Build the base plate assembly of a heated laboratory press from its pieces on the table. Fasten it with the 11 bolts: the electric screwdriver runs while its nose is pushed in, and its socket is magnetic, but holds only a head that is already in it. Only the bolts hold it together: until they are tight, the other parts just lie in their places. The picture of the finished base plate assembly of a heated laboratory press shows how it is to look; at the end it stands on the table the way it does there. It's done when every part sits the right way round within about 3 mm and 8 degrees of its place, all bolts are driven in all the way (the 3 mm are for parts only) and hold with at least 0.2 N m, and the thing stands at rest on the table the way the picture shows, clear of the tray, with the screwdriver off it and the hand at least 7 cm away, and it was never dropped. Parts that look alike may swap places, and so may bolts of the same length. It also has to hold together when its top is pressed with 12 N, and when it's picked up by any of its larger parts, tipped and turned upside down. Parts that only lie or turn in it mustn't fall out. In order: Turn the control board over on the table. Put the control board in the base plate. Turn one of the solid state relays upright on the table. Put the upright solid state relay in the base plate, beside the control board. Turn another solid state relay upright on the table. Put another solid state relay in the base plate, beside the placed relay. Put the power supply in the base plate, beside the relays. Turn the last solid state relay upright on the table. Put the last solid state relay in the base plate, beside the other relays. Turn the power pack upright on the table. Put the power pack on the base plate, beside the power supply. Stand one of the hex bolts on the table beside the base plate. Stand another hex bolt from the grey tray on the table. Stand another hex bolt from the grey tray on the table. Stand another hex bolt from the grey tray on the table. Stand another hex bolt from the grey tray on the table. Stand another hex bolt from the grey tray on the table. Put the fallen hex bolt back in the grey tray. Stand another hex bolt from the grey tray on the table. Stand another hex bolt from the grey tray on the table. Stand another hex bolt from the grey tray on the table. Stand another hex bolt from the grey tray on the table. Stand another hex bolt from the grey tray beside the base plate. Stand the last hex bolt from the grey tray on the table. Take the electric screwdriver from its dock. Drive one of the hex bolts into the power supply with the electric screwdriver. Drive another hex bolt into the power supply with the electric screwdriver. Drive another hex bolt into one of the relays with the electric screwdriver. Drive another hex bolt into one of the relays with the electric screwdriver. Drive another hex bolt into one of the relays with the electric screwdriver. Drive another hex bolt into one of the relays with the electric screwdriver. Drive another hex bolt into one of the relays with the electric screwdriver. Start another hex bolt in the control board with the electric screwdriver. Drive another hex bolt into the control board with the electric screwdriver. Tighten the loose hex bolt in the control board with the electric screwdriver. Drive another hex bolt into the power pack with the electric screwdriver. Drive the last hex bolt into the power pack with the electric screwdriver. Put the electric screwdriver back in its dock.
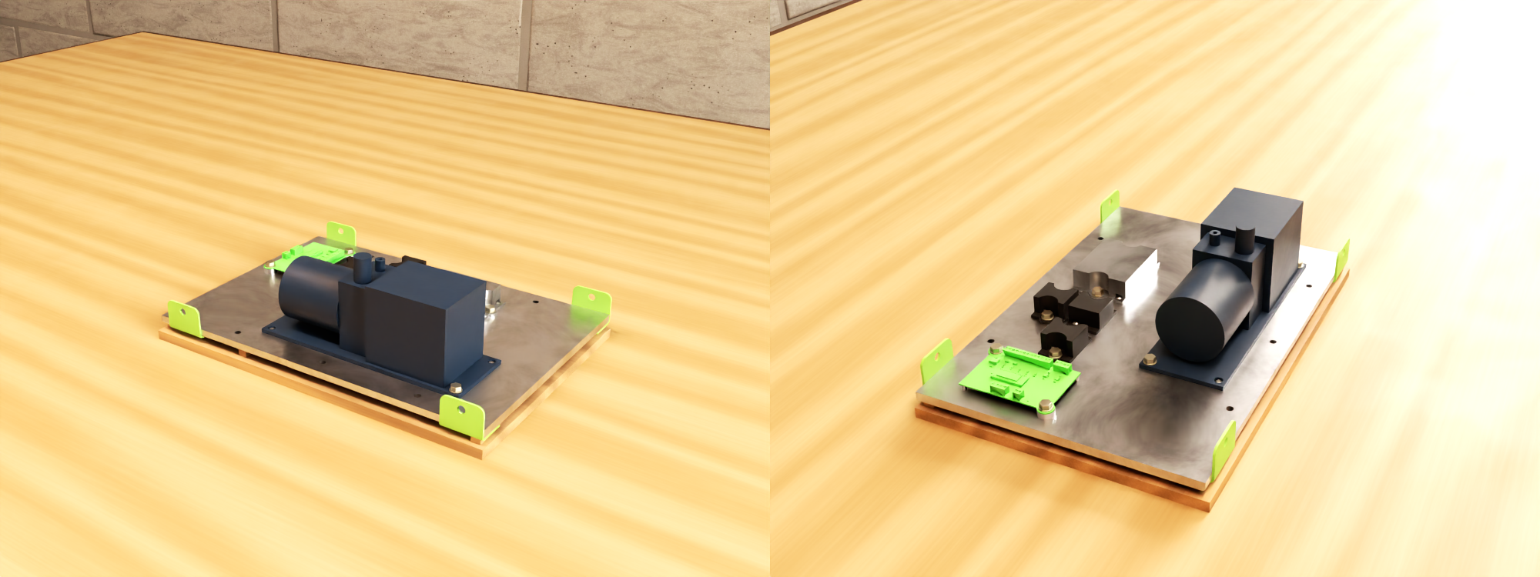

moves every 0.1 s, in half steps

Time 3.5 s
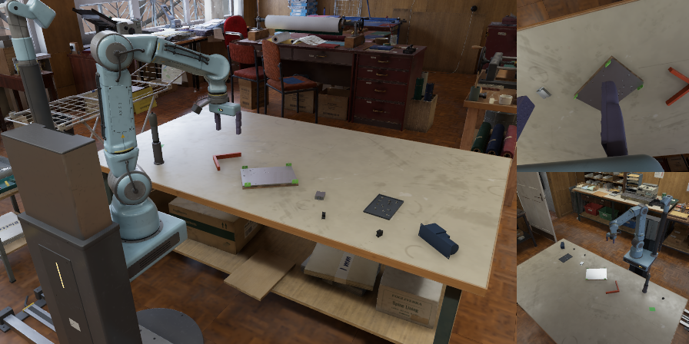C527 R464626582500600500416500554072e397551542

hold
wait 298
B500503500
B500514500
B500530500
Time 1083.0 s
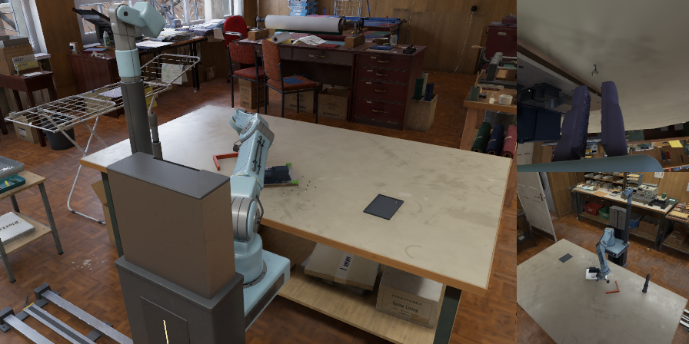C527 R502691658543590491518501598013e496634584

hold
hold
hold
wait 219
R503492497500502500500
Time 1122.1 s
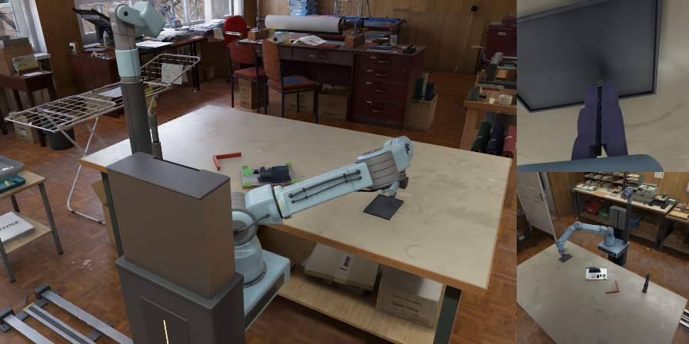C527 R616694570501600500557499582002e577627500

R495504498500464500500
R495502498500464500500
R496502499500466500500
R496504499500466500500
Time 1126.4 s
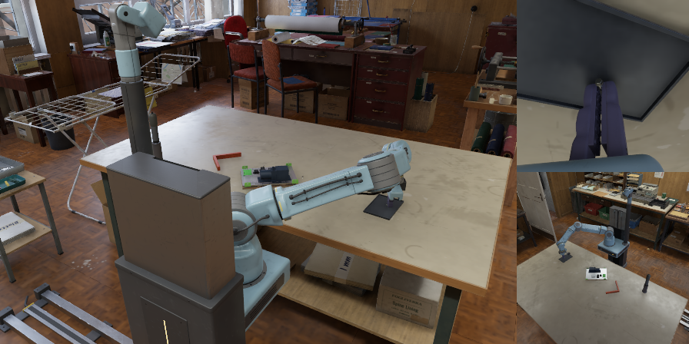C527 R614698569500600501511499599011e577628498

hold
hold
R499496503
R499486504
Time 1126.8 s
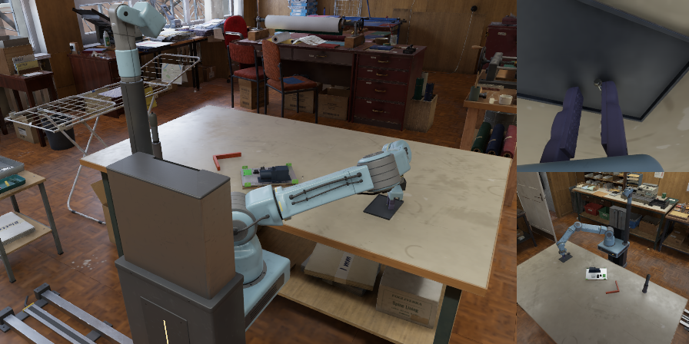C527 R614697569500600501510499599019e577628498

R501472502
R500468500
R500470500
R501480502
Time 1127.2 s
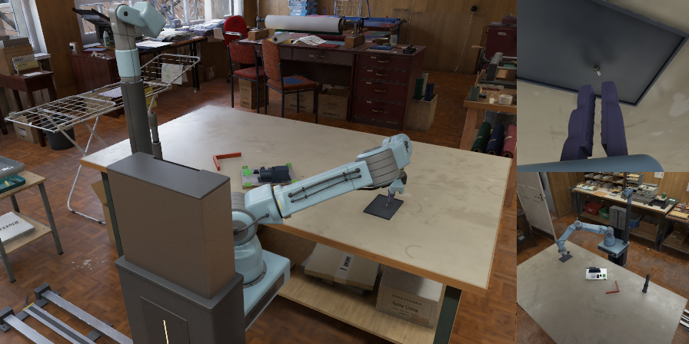C527 R614691569501600501510499599008e576624499

hold
hold
hold
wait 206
Re494486508
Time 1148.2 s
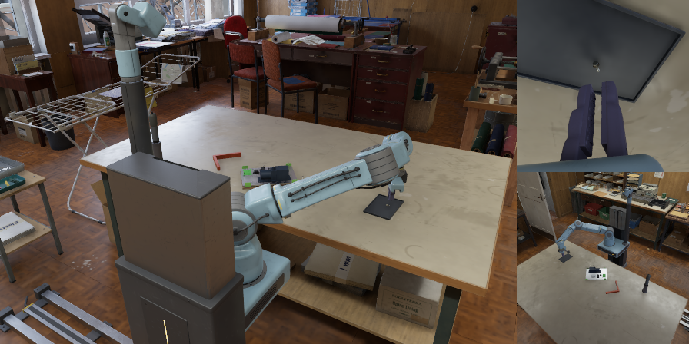C527 R614690569500600501510499599008e576623499

Re488472515
Re484464521
Re482464521
Re483466523
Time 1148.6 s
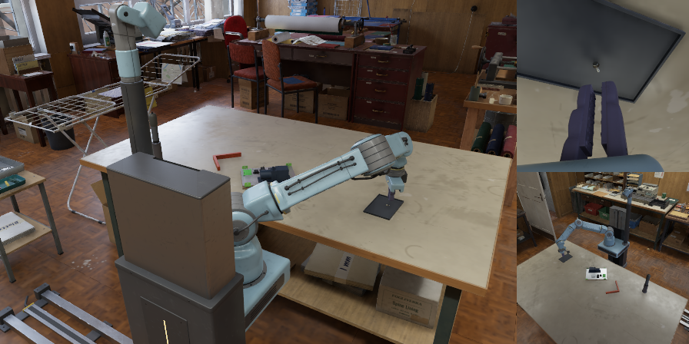C527 R614690569500600501510499599008e573616503

Re483470525
Re482470526
Re480472528
Re480476528
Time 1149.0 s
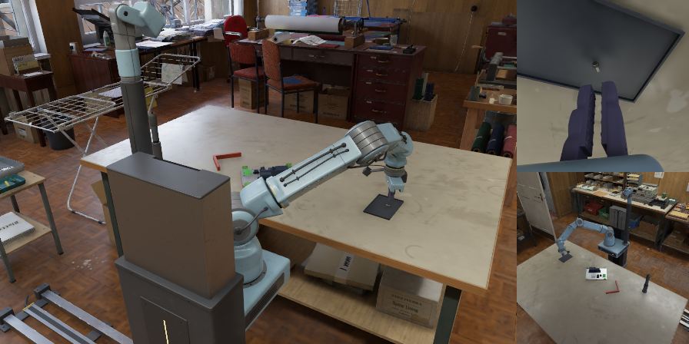C527 R614690569500600501510499599008e569610508

Re479478529
Re479478531
Re479480531
Re481482530
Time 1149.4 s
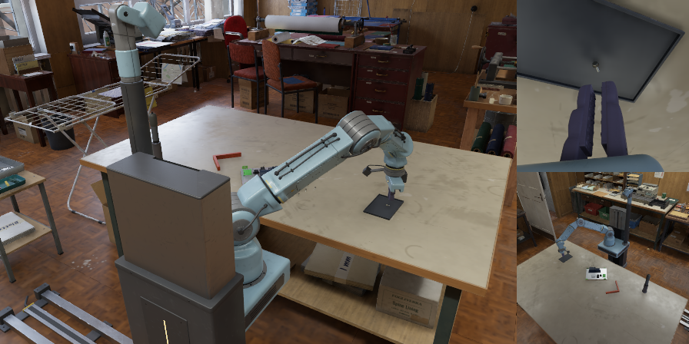C527 R614690570500600501510499599008e564605515

hold
Re493494511
hold
hold
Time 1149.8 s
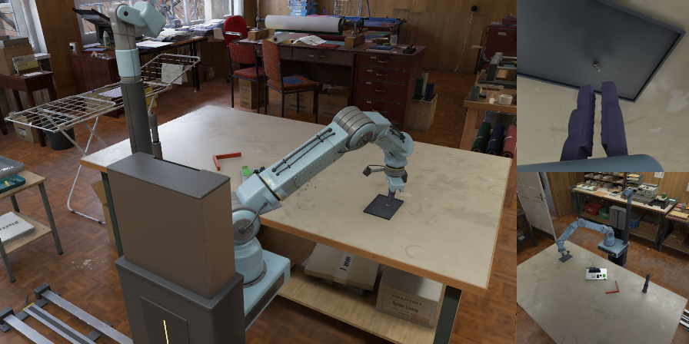C527 R614690569500600501510499599008e562603518

hold
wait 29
R498500501499496503500
R497500499499490503500
R496500499499482504500
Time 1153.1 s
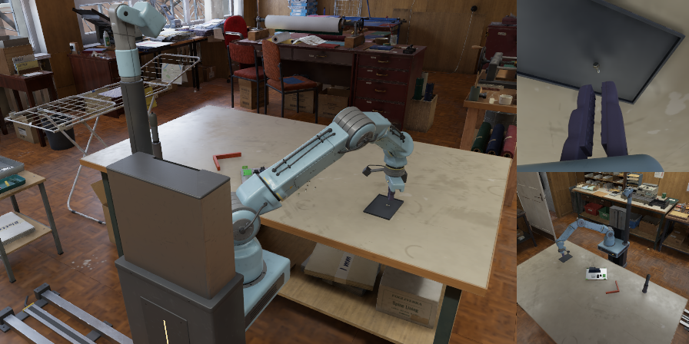C527 R614690570499600500507500600008e562604518

R496500499501474508500
R496502499501470508500
R495502498499468509505
R493500498497466510500
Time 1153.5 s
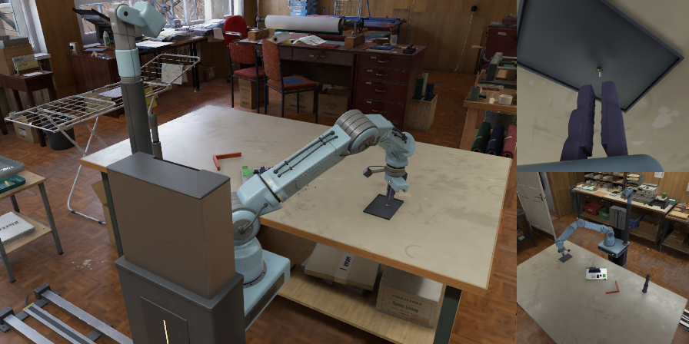C527 R613690569493600500485499599008e564606517

R495500498497466510500
R495500498497466510500
R495500498497468510497
R493502498496466508500
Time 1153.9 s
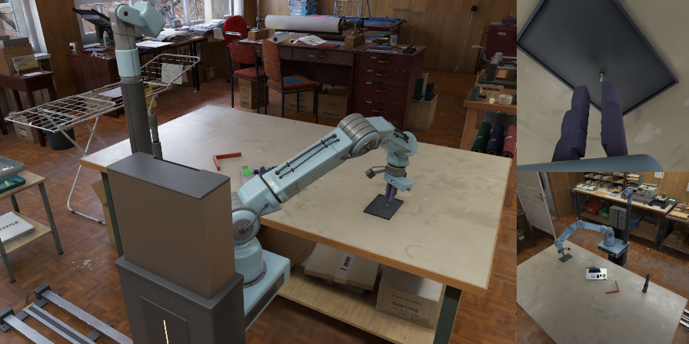C527 R612690569487599495460499592010e565609518

R493500498496466508500
R494500500494466508500
R496500499494466508500
R495500498494466506500
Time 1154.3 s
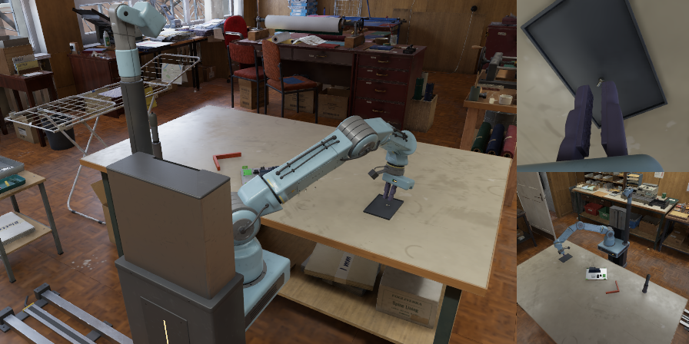C527 R610690569483598487438499578010e565612521

R496500495494468506500
R496500495494466506500e500512511
R497502497491466505500
R497500497491466505500
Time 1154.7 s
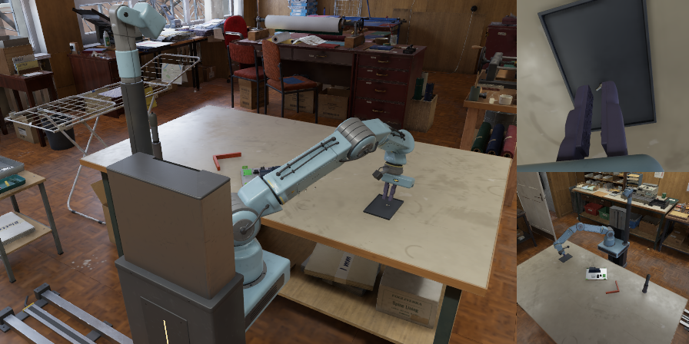C527 R610690568483596478420499560010e565614524

R497500497491466505500
R496500495492468503500
R497500497492466503500
R497500497491466503500
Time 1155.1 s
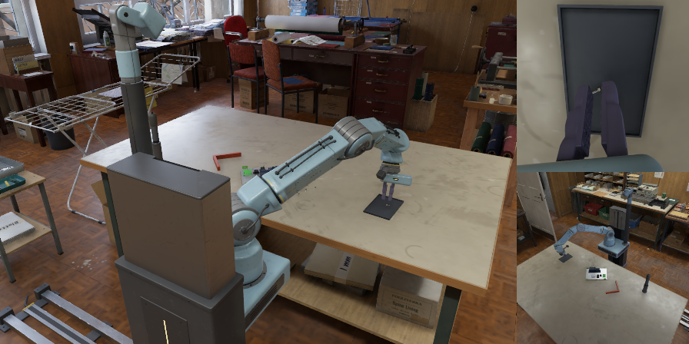C527 R609690567487594468407500537010e563614527

R497502499491468503500
R497500497490466501500
R499498496490466501500
R497500499492466501500e494492506
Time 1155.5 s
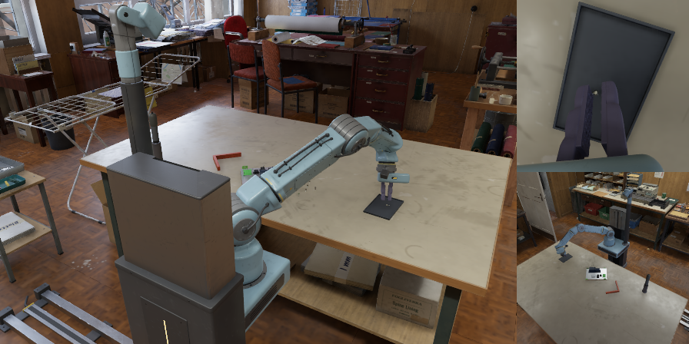C527 R608690566495591459401500512010e561613531

R499500496491466499500
R501498496491466499500
R499500498489466500500
R499502498491468499500
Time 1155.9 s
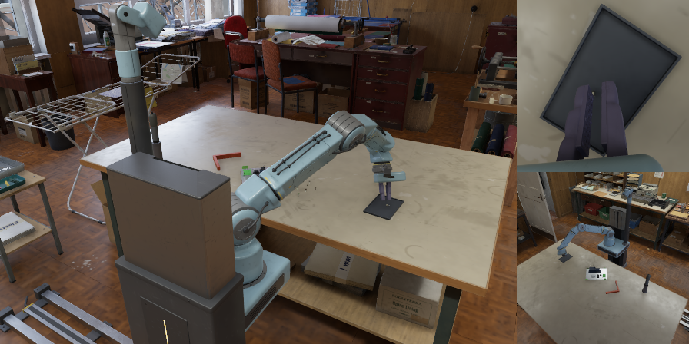C527 R608690566506588453401500486010e559611532

R497500499490468497500
R500498500490466497500
R500500500492466496504
R500500500492466496500e494482496
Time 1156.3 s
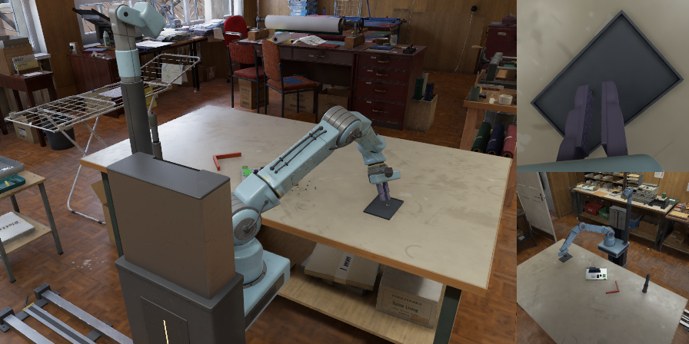C527 R608691565521584450408500462013e556607533

R498500501492466494500
R500500500492466494497
R498500501492466494500
R500500500494468494500
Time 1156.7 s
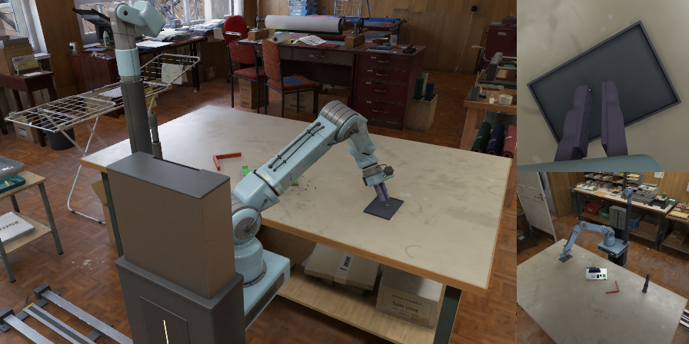C527 R608691565537580452421500439012e554603533

R501500502494466494500
R501500502494466494500
R499500503495468493500
R500500500495466493500e494484489
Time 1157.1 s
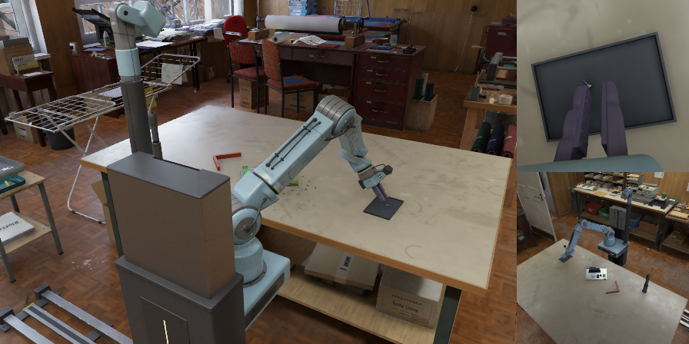C527 R608691566552576460439500421012e552598532

R500500500495466491500
R501500502495468491500
R499500504497466491500
R499502503497466491500
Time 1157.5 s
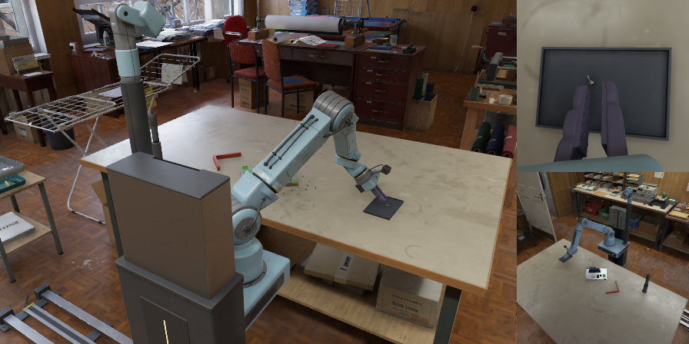C527 R608691566565571473462500408012e550595530

R497502503497466491500
R498504505497468492500e500490487
R499502503499470492500
R500502500500478494500
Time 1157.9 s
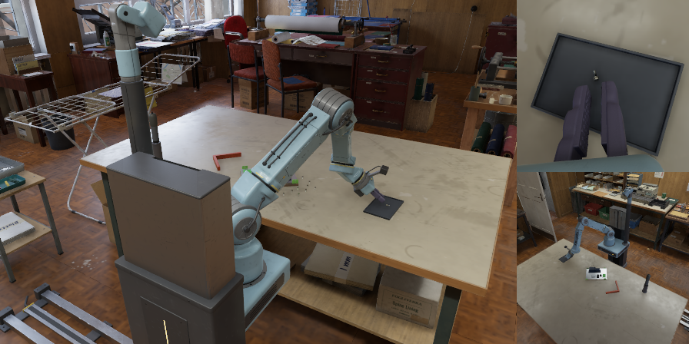C527 R608691567575566489485500401012e549592528

R497504503499486496500
R499502503499492498500
hold
hold
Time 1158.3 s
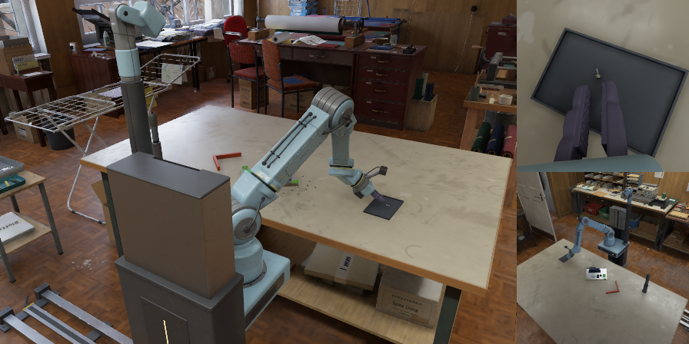C527 R607691567577564494492500400012e549592528

R500502500
hold
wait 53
R502500499
R506502500
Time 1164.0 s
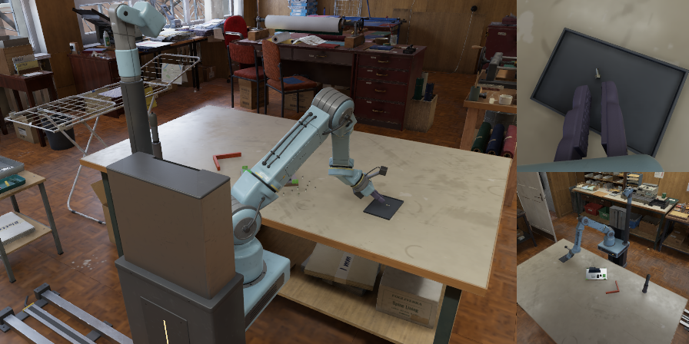C527 R607692567576564494492500400012e549592528

R513506500
R518512498500498500500
R521516499
R519518500
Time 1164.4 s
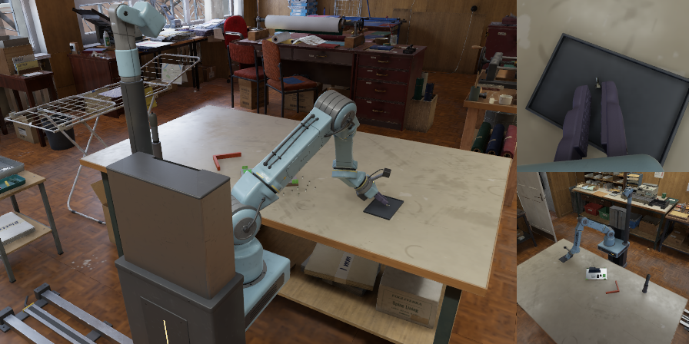C527 R610693567576564494493500400012e551595528

R513516500500498500500
R506510500
R502506499
hold
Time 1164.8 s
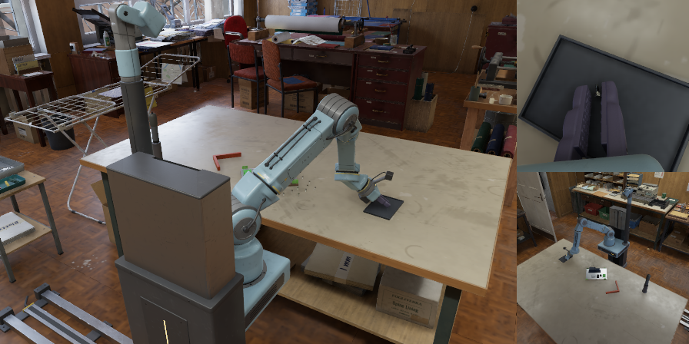C527 R613696567577564495494500400012e553597528

hold
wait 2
R500502500501500502500
hold
hold
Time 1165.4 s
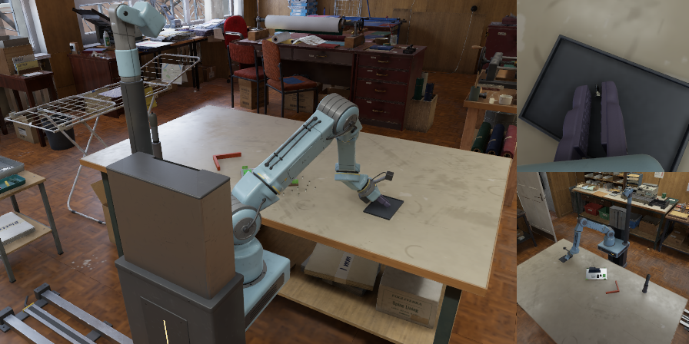C527 R613696567576565495494500400012e553597528

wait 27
R500502500500500500488
hold
hold
hold
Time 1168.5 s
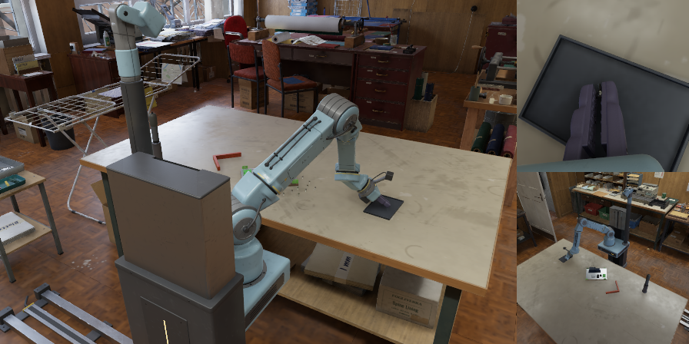C527 R613696567576564496494500400006e553597528

hold
hold
hold
R500496500
R495488504501502502500
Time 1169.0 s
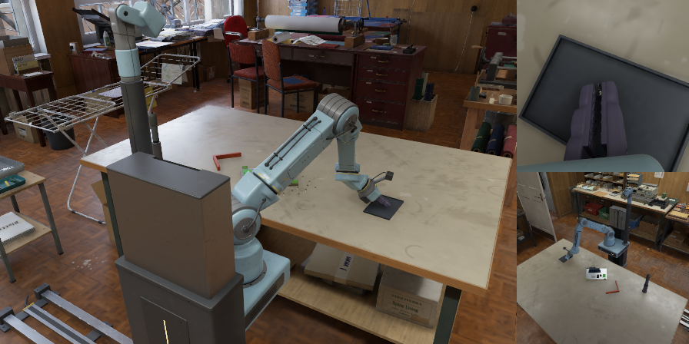C527 R613696567576565496494500400006e552596528

R487474511501508508500
R476466523502514512500
R465468532502518518500
R457478539504522522500e489494506
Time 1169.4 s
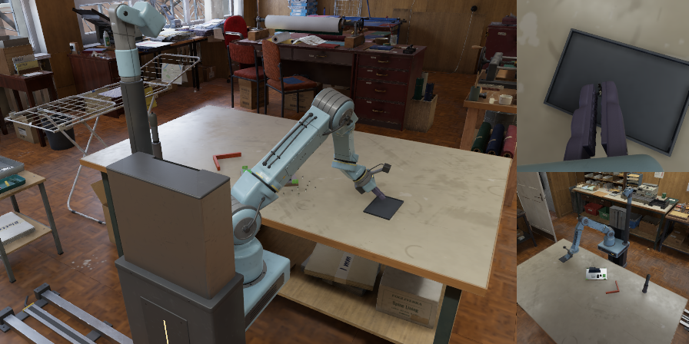C527 R608690571569571490484501401006e549592528

R452484543507524525500
R451490541507524525500
R448492544509524524500
R450496544511524524500
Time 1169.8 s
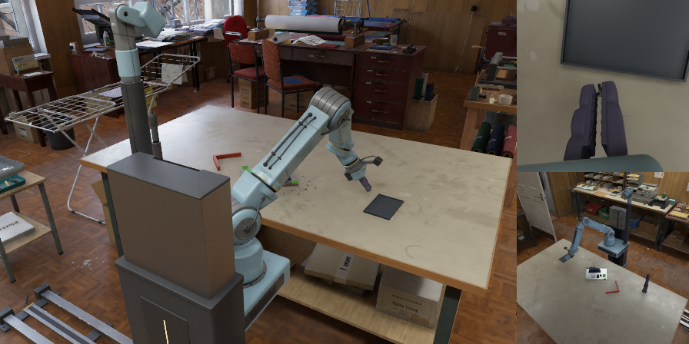C527 R596687581552583483466502406006e547593531

R452496543510526522500
R452496545510526522500
R452498545513524523500e510518509
R452498545514524522500
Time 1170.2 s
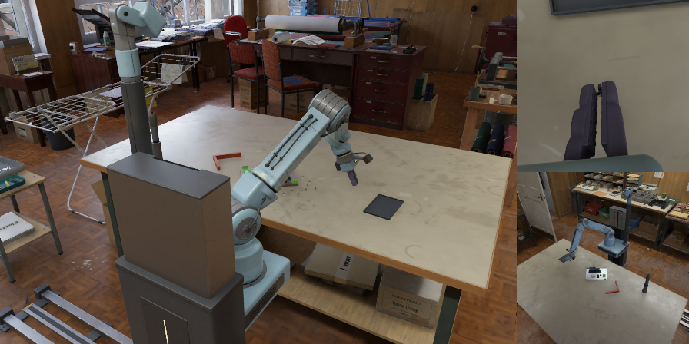C527 R586686591534592482449502414006e548596534

R450500545516526520500
R451502547516524520500
R451502547518524519500
R451502547519524519500
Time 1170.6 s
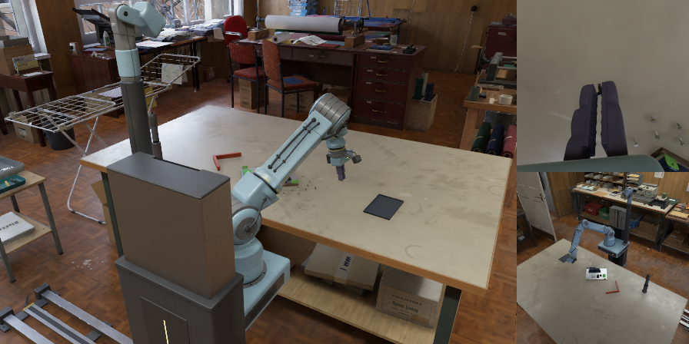C527 R575686601517598489433503426006e549599536

R451502547519524517500e510516503
R451500547521526516500
R454504548521524516500
R452504549522524515500
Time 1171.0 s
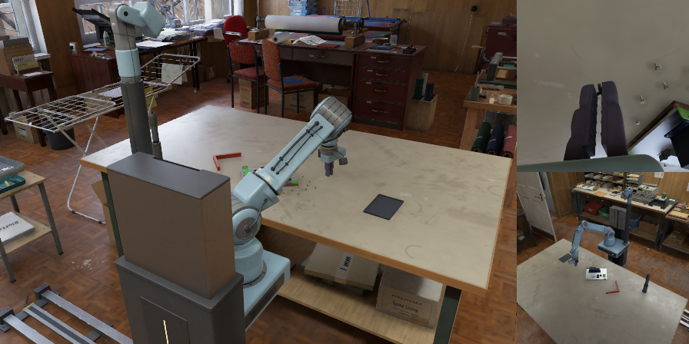C527 R564687612504600502420504440006e550602537

R454506548522524513500
R452506549524524513500
R452508549524524513500
R454508548523524511500
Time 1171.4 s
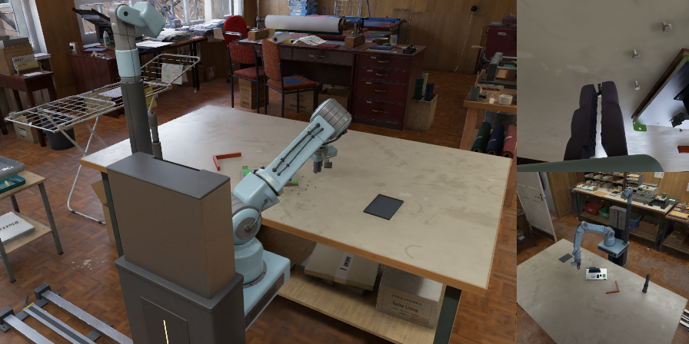C527 R554688623496598520410505457006e550604539

R456510548524524508500e497506510
R456514548525524506500
R457522547524522506500
R465524540521518505500
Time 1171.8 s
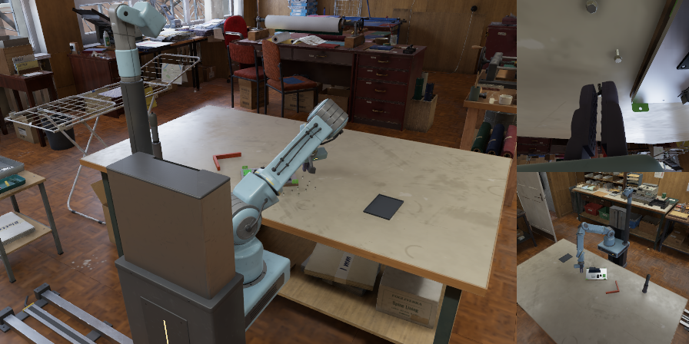C527 R544691633496593537403506474006e548605543

R475524526514514503500
R488516513507508502500
R496508506
hold
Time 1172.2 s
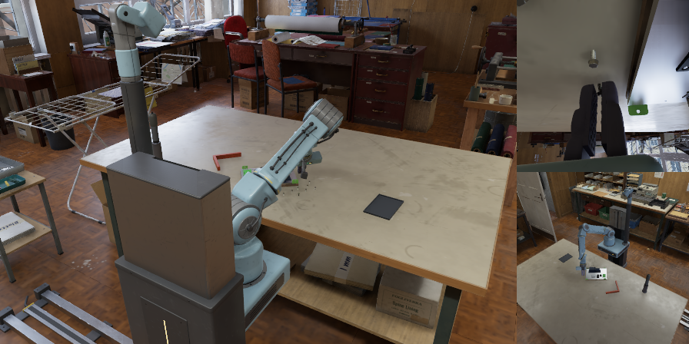C527 R541695637497590544402505482006e546606546

hold
hold
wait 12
R500500500501500502500
R501502502499500504500
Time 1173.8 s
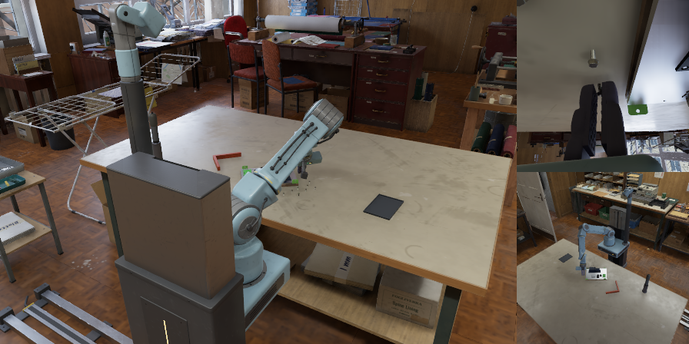C527 R541695637496590544402505481006e546606546

R501504502498500507500
R501508502500500511500
R500506500499500509500
R500506500499500504500
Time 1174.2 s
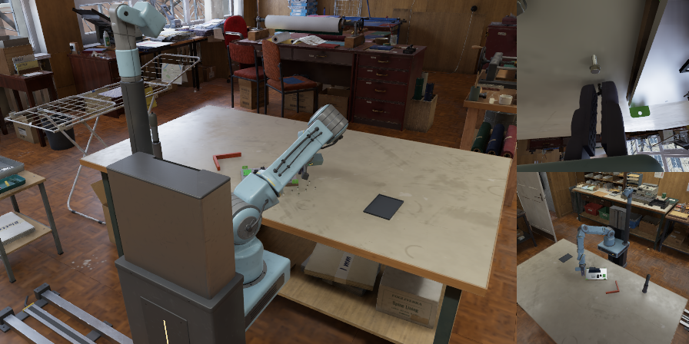C527 R541697638490590543402498481006e550610545

R498504501
R500504500
R500500500
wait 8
R500500500500500500508
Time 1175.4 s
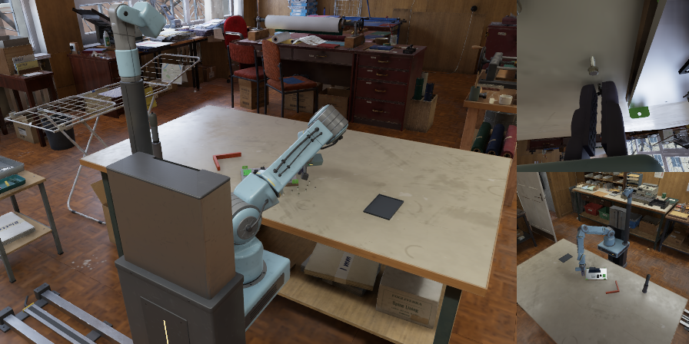C527 R541697638490589544402498481006e550610545

hold
hold
hold
R500500500500500500514
R500500500500500500503
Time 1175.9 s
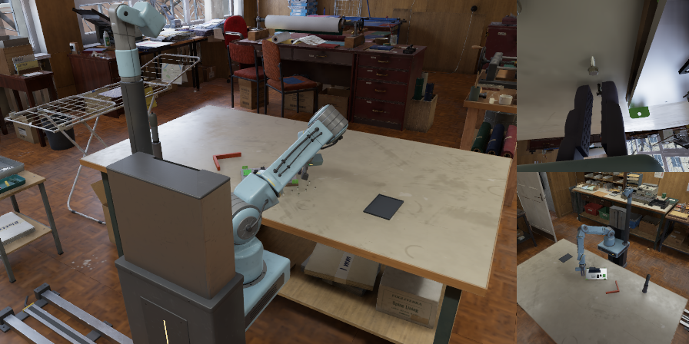C527 R541697638490589544402498481018e550610545

hold
hold
hold
hold
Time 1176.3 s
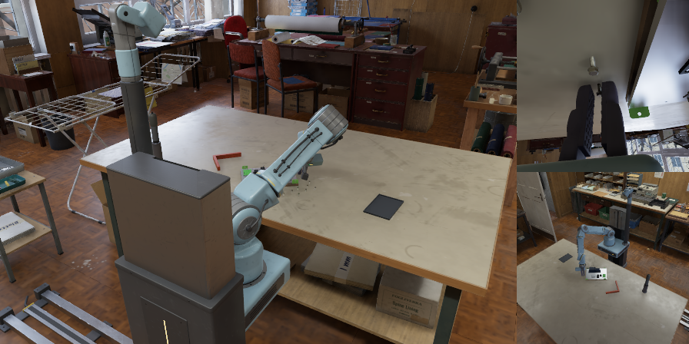C527 R541697638490589544402498481009e550610545

R500500500500500500504
hold
hold
R500498500
